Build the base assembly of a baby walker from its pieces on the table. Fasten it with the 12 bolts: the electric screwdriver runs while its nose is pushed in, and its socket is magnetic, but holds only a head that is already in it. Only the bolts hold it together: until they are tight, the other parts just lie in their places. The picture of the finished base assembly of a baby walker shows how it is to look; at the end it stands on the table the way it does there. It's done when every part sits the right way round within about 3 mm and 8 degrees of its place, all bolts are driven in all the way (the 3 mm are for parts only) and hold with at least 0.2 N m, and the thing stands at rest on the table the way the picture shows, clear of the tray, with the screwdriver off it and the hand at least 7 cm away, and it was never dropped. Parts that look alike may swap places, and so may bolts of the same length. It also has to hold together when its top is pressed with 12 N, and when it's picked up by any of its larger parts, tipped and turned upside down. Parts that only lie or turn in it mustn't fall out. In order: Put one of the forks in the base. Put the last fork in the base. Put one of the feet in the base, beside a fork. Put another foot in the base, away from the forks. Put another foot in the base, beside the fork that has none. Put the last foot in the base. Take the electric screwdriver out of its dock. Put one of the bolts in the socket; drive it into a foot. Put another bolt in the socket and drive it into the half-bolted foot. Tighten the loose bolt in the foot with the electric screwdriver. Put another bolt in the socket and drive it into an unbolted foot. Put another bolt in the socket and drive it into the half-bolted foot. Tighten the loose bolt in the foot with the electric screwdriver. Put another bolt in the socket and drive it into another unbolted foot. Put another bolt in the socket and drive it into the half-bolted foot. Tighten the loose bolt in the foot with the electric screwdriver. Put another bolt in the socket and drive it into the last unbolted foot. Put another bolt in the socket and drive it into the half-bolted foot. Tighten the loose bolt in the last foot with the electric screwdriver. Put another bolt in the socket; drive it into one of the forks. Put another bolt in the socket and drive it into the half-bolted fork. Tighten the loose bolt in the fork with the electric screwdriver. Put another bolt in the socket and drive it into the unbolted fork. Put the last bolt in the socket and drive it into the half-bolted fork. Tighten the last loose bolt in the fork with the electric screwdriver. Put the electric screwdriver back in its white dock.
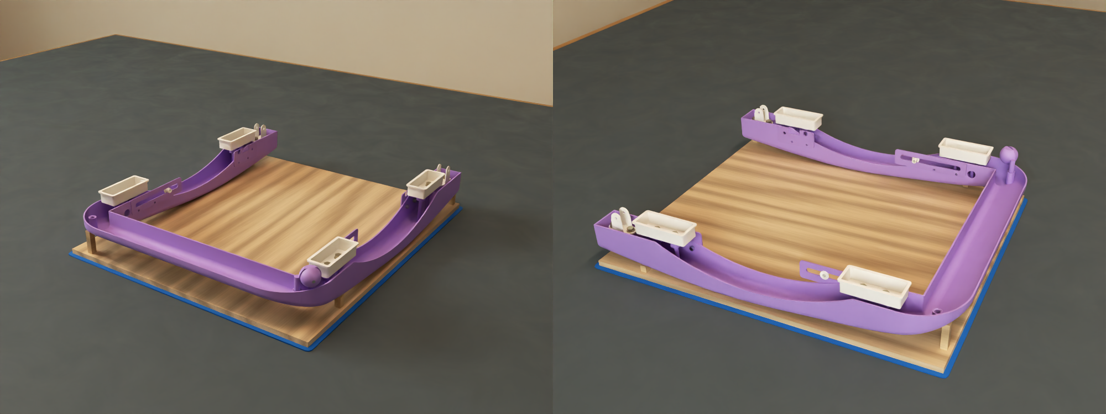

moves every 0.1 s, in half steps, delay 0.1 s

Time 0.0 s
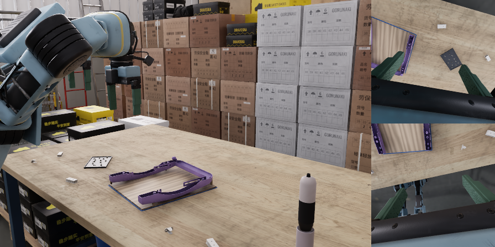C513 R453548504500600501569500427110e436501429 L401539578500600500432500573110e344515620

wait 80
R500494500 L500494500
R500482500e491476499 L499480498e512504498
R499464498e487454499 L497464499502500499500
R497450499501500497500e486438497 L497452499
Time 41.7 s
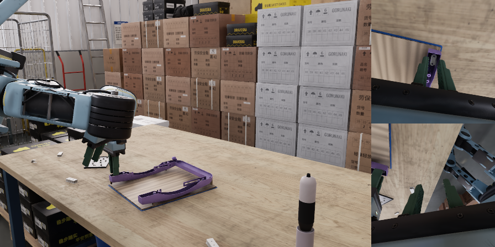C513 R419594527459590517463500407040e456539443 L430617566500600500444500583019e362544598

L502466499
L500476500
L500488500
hold
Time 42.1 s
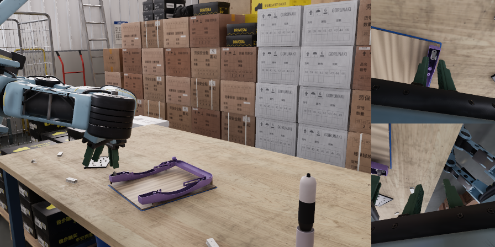C513 R419594527459590517463500407040e456539443 L430611566500600500444500583019e362541599

hold
hold
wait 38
L493500505500502500537
L475502518500506500500
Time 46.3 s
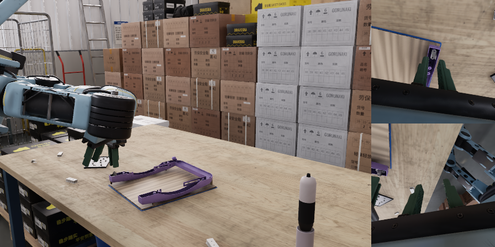C513 R419594527459590517463500407040e456539443 L430611566500600500444500583026e361541600

L453504535500510500500e467494553
L435508548500514500500
L423508555500516500500
L413508559500518500500e431494578
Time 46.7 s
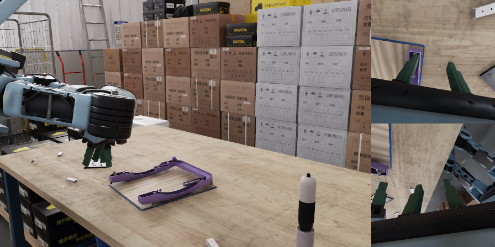C513 R419594527459590517463500407040e456539443 L416612575501600500452500588056e351541614

L414506561500518500500
L417508562499516503500
L419508561499516503500e423492557
L418508559501518502500
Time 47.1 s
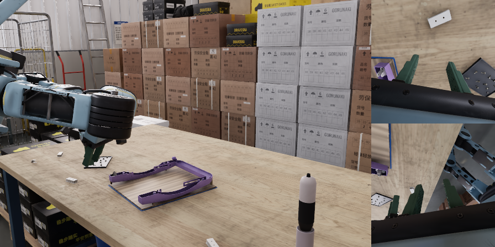C513 R419594527459590517463500407040e456539443 L398614588501600500464501593056e334539628

L418506559500518500500
L420506559500518500500
L420506559501518502500e415486535
L419506557501516502500
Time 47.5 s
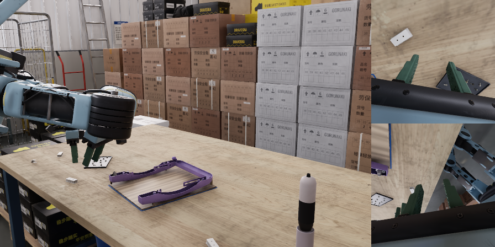C513 R419594527459590517463500407040e456539443 L380615601501600500477500597056e315537637

L421506556500516500500
L417506557501518502500
L415504558501518502500e404486513
L415508558498516501500
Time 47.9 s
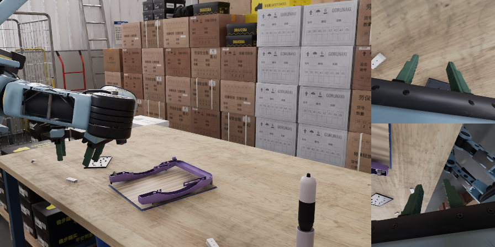C513 R419594527459590517463500407040e456539443 L361616613501600500490500600056e294535641

L415510558498516501500
L415510558501518502500
L415508558500518500500
L416506560500516500500e409486481
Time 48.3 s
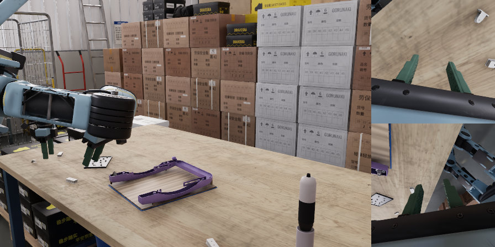C513 R419594527459590517463500407040e456539443 L343618626501600499503501600056e272534639

L418506559501516502500
L423506555503516501500
L428508547500514500500
L445504536500512500500
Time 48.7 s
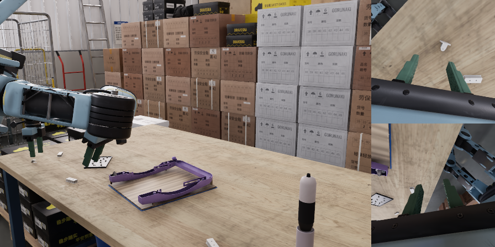C513 R419594527459590517463500407040e456538443 L326619637501600499515500599056e255532633

L462502525500508500500
L483502513
hold
hold
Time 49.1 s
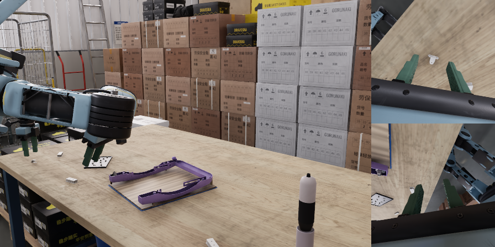C513 R419594527459590517463500407040e456538443 L321620640501600499519500598056e251532631

hold
hold
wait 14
L500500500500502500497
L500512500500506500500
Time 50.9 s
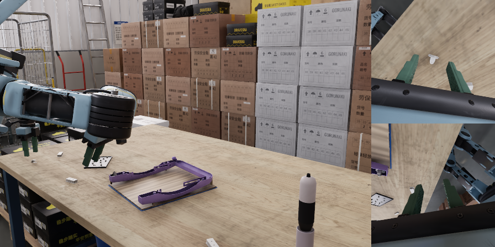C513 R419594527459590517463500407040e456538443 L321620640501600499519500598056e251532631

L501528502500510500500
L501534502500510500497
L503528501500506500500
L502524499500504500497
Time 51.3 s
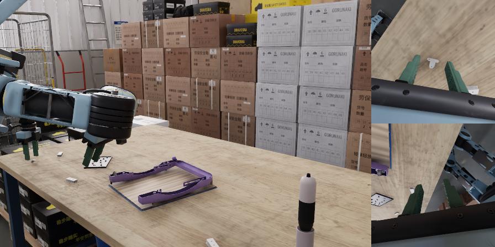C513 R419594527459590517463500407040e456538443 L321625641501600499525501597050e253533632

L500522500
L498516501502500499497
hold
L500500500500500500497
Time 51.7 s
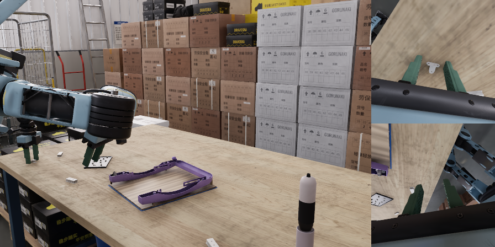C513 R419594527459590517463500407040e456538443 L321629641501600500526500597044e255534633

hold
L500498500500500500497
hold
L500500500500500500497
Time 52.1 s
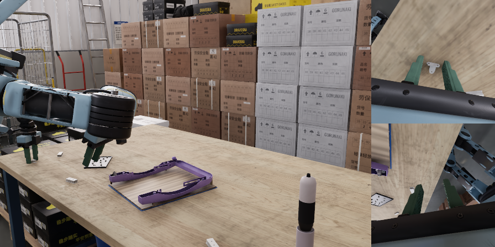C513 R419594527459590517463500407040e456538443 L321629641501600500526500597038e255534633

hold
L500500500500500500497
L500500500
L500500500500500500497
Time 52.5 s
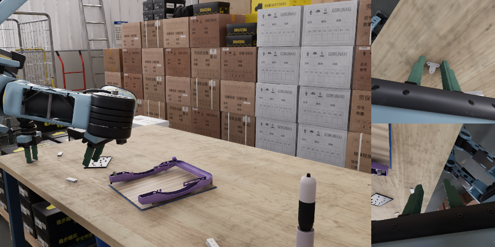C513 R419594527459590517463500407040e456538443 L321629641501600500526500597032e255534633

hold
L500500500500500500497
hold
L500500500500500500497
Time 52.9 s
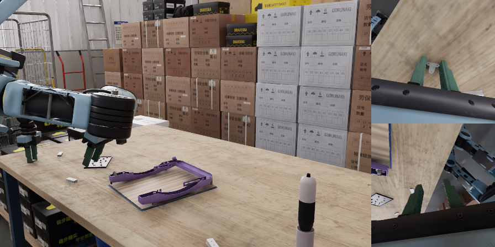C513 R419594527459590517463500407040e456538443 L321629641501600500526500597025e255534633

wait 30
R500500500500500500503
R498498507504492499500 L503484497
R497498520512480491497 L510460492497502499500
R498496533518468485500 L531452475493506492500
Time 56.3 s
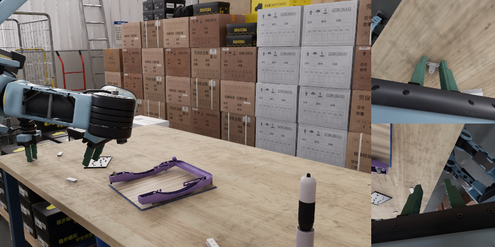C513 R419593529460590517470505405041e457539445 L322625640501600499526501596025e254533633

R496494545523458481500e511498541 L557466448486510486500e516490509
R497492548526452479500 L576480430482514481500
R499492548526452479500 L580486422479516480500
R497492548526452479500 L579486421479516478500
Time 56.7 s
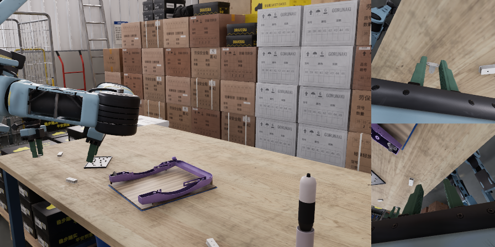C513 R418592538467592521500523403041e458539451 L335620629511599489535507594025e257532634

R495494549528452478503 L579484421479516478500e544506515
R495492549526452479500 L580484422481516477500
R494492545524454480497 L581482426481516477500
R495492538521462483500e504496526 L581480426481514477500e556512511
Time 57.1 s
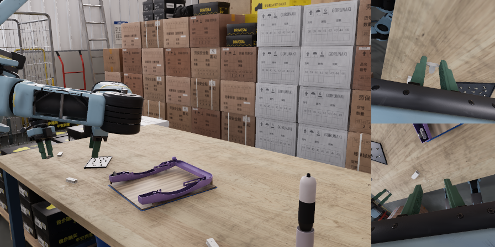C513 R416590550472591529543539419043e459540461 L354616610526592470549514586025e270535638

R496494529517474487500 L581478426481514477500
R498496518510484492500 L578478425483514477500
L578480423482514475500
L580480422482512475500e560524501
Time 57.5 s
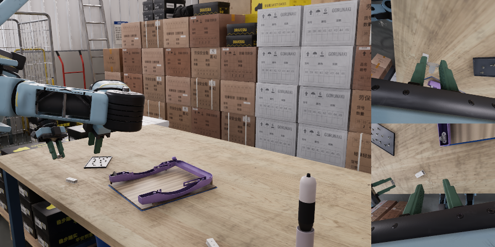C513 R416589554474591533556542429038e460540464 L372611594537581455560515578025e283539640

L580480424484512474500
L581478426485512472500
L578480425485510472500e560536490
L577478428485510472500
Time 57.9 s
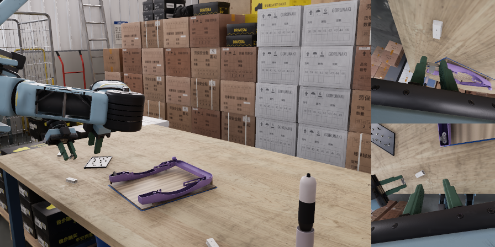C513 R416589554474591533556542429038e460540464 L390607577548567443570511571025e297546639

L577480428483510472500
L576480430486510473500e558550473
L574480435486510473500
L563482446487508477500
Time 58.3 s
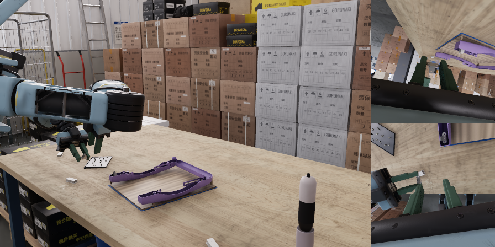C513 R416589554474591533556542429038e460539464 L407602562555549432577504564025e310557633

L544488459492506484500e533536474
R498500501 L527490477496502491500
L512496491499500496500
hold
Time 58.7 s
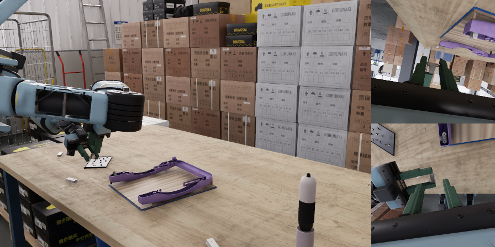C513 R416589554474591533556542429038e460540464 L414600556556542429578500562025e315562630

hold
hold
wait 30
R500504500500500500497
R500516504
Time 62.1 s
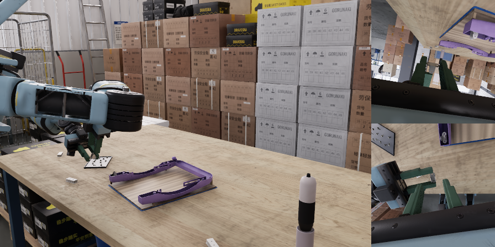C513 R416589554474591533556542429037e460540464 L413600557556542429578500562025e315562630

R497524508500500500497
R495524508
R495520508500500500497
R496516506
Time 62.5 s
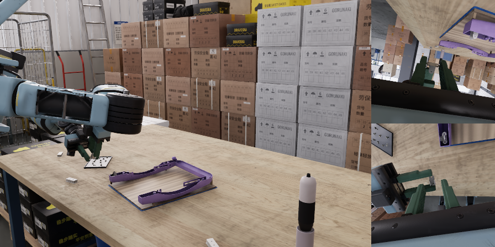C513 R415594555474591533556542429029e459542466 L413600557556542429578500562025e315562630

R497512503500500500497
R497508503
hold
hold
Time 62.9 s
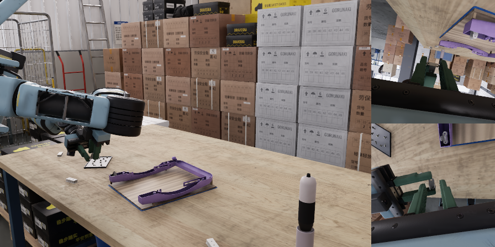C513 R414596556474591533556542429026e459543467 L413600557556542429578500562025e315562630

R500500500500500500497
hold
R500500500500500500497
hold
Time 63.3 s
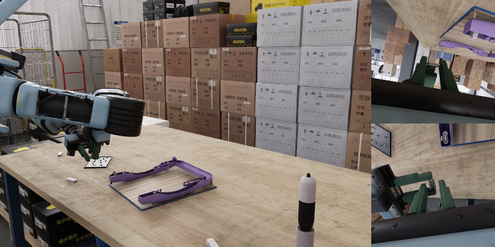C513 R414596556474591533556542429020e459543467 L413600557556542429578500562025e315562630

R500500500500500500497
hold
R500500500500500500497
hold
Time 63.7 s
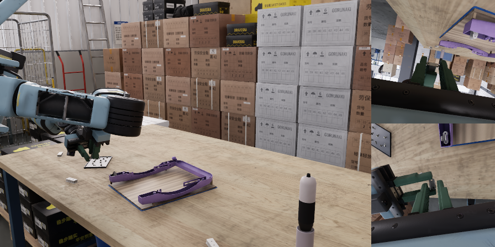C513 R414596556474591533556542429014e459543467 L413600557556542429578500562025e315562630

R500500500500500500497
hold
R500500500500500500497
hold
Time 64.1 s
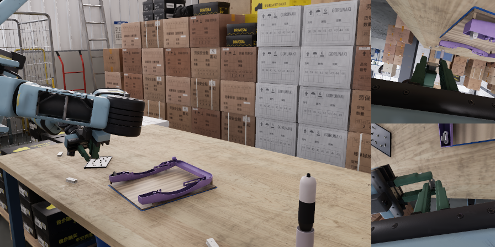C513 R414596556474591533556542429011e459543467 L413600557556542429578500562025e315562630

hold
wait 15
L498500501499500498515
hold
hold
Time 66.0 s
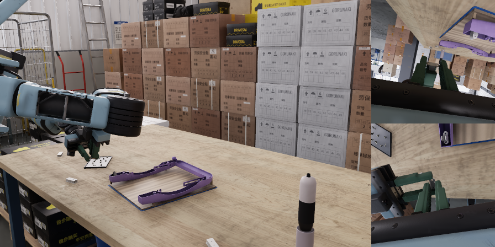C513 R414596556474591533556542429010e459543467 L413600557557541429578500562025e314562630

L500500500
hold
hold
hold
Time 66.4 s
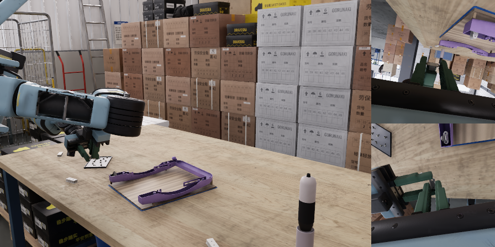C513 R414596556474591533556542429010e459543467 L413600557557541429578500562039e314562630

R500500500
hold
R508488493 L490494512503502501500
R521472481499500498500 L475486529504504500536
R543478466494502496500 L466494534519510499500
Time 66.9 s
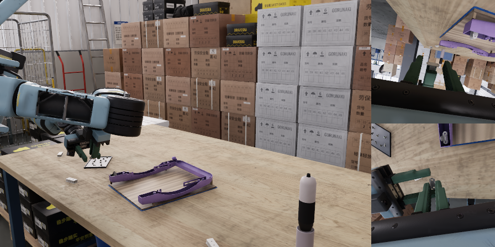C513 R416595555474591533556542429010e459542465 L412599558556542429579499561040e312561631

R565506452488502492500 L464512529536520499500e498450522
R582526445483502489500 L470524522547526499500
R589532442482504487500e498486460 L472530517551528498500
R589530442482504487500 L472530517551530498500
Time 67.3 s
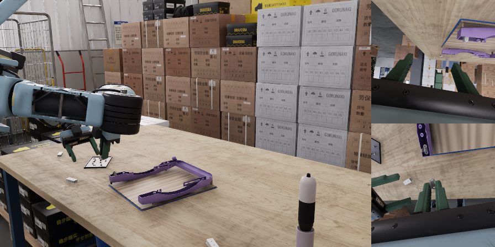C513 R430596545480595525557532424010e459539455 L404602564546561435587484546076e313550635

R589528442482504487500 L470530518549532500500
R587528443482502487500 L471528520548532503500
R586528446482502487500 L471528520546534504500e535458495
R582526447482504487500 L470528518545538506500
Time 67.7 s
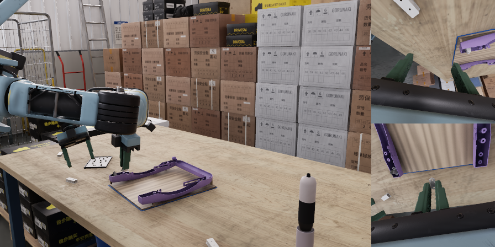C513 R450603533490599513558516420010e458538449 L398608568532582452595473516076e319542635

R579524450484504487500 L469528520542538510500
R567522457485502489500 L469528520540540510500
R552518469488502492500e499494498 L471526520538540511500
R532510483 L471524520537540514500
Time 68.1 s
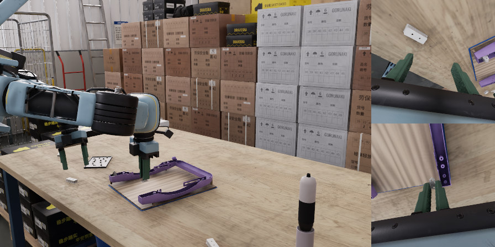C513 R466608523498600502557502418010e458538447 L391615572515595474596480479076e328536632

R513502495 L473522519535538514500
L478518515530532512500
L485512510523522508500
L490506508514514503500
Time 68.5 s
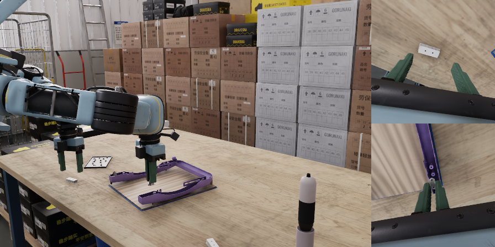C513 R469609522500600500556500417010e458537447 L386619576501600495588497452076e336532628

hold
hold
hold
hold
